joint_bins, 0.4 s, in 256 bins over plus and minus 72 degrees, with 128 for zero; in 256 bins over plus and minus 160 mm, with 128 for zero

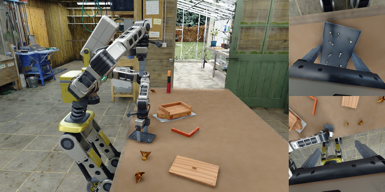R joints 132 40 -88 93 -54 115 -118, 364 -177 439, 0 0 -100, 0 -100 0, 110. L joints 83 -1 -107 88 83 -73 72, 357 -79 17, 0 0 -100, 33 94 0, 96. Torso joints 359. Base. Camera 436 -1165 646, -6 94 -32, 100 6 0

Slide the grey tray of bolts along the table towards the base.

128 128 128 127 128 128 128 255 127 121 129 119 130 127 123 185 127 128 128 128
